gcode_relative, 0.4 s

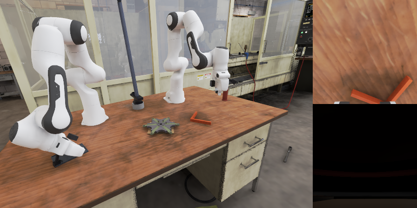R 389 -472 21, -31 63 -71, -90 -44 0, 13. L 480 402 170, 0 0 -100, 87 -49 0, 30. Camera 1143 -393 473, -84 42 -35, 47 88 -6

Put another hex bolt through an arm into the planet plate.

T1 G91 G1 X0.3 Y-1.2 Z-4.2
